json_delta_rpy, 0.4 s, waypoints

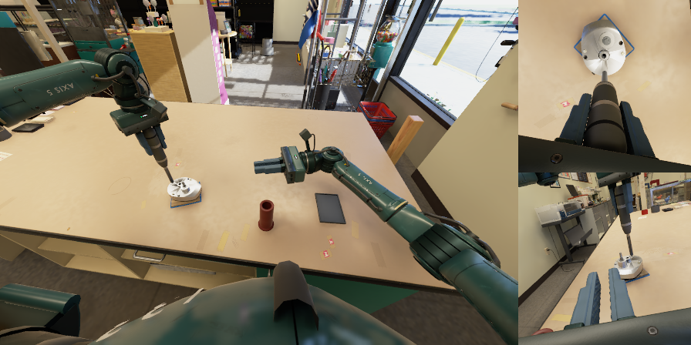R 496 66 150, -22 97 -6, 97 22 0, 12. L 499 365 188, 2 1 -100, -84 54 -1, 32. Base. Camera 110 11 501, 72 10 -69, 14 -99 0

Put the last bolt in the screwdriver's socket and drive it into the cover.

{"right": {"position": {"x": 0.7, "y": 0.3, "z": -0.6}, "rotation": {"roll": 0.1, "pitch": 0.0, "yaw": 0.1}}, "left": {"position": {"x": -0.5, "y": 0.1, "z": -6.7}, "rotation": {"roll": -0.4, "pitch": 0.3, "yaw": 0.0}, "grip": 0.00}, "base": {"forward": 0.0, "left": 0.2, "turn_left": 0.0}}
